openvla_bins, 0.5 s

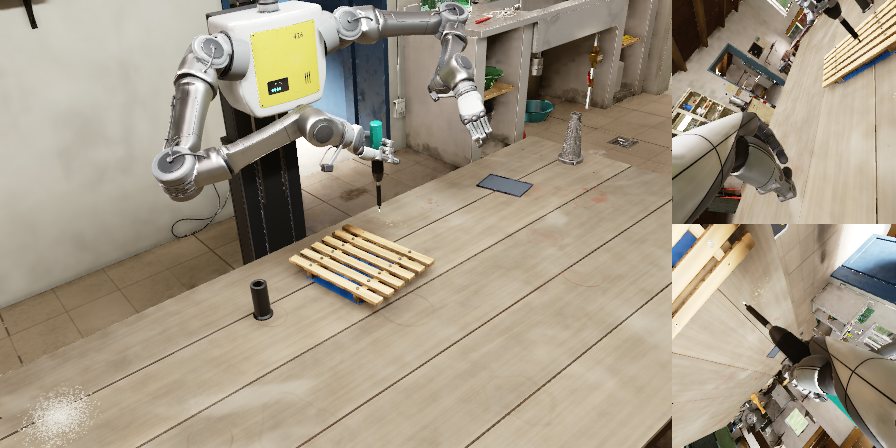R 161 -164 1482, 97 24 -8, 10 -5 99, 0, tips 25 83 119, 25 77 89, 6 49 77, -12 46 76. L 407 -223 1683, 41 87 28, 10 -35 93, 0, tips 18 -39 123, 19 -62 124, 7 -47 80, -11 -44 71. Base. Camera 876, -7 -86 -50

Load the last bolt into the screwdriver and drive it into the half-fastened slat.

96 153 147 126 129 130 0 128 128 128 128 128 128 128 128 128 128 128 128 147 105 159 144 67 154 1 128 128 128 128 128 128 128 128 128 128 128 128 128 128 128
